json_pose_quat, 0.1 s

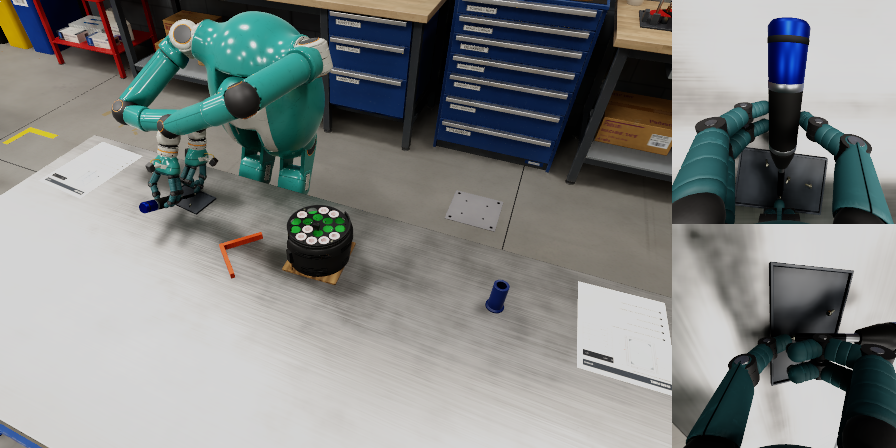R 340 -82 20, 32 -1 -95, 95 -3 32, 0, tips 0 0 146, 12 11 108, -12 11 109. L 483 -88 74, 44 -2 -90, -4 -100 0, 28, tips 0 23 145, 12 -22 146, -12 -22 146. Base. Camera 1305 875 1007, -68 -31 -67, -41 91 -1
{"right": {"position": [0.340, -0.082, 0.020], "rotation": [0.118, 0.710, 0.685, 0.114], "gripper": 0.000, "thumb": [0.000, 0.000, 0.146], "index": [0.012, 0.011, 0.108], "middle": [-0.012, 0.011, 0.109]}, "left": {"position": [0.483, -0.088, 0.074], "rotation": [0.006, 0.973, -0.021, 0.228], "gripper": 0.028, "thumb": [0.000, 0.023, 0.145], "index": [0.012, -0.022, 0.146], "middle": [-0.012, -0.022, 0.146]}, "base": [0.000, 0.000, 0.000]}

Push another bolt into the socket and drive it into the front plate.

{"right": {"position": [0.341, -0.083, 0.020], "index": [0.012, 0.012, 0.109]}, "left": {"position": [0.483, -0.088, 0.075], "rotation": [0.006, 0.973, -0.021, 0.229], "gripper": 0.013, "thumb": [0.000, -0.001, 0.135], "index": [0.012, -0.003, 0.138], "middle": [-0.012, -0.002, 0.139]}}
